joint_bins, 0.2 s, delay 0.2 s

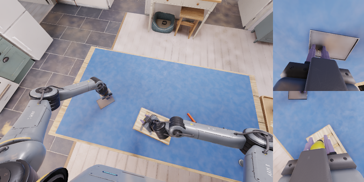R joints 55 41 -105 123 -28 -47 81, 304 -27 189, 28 42 -87, 84 -54 1, 37. L joints 52 39 -98 64 -48 -13 -24, 447 326 15, 1 -1 -100, -69 72 -1, 22. Torso joints 744. Base. Camera 215 12 931, 35 8 -93, 21 -98 0

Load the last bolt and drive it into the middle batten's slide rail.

128 128 128 128 128 128 128 0 131 132 129 136 124 126 131 91 128 128 128 128
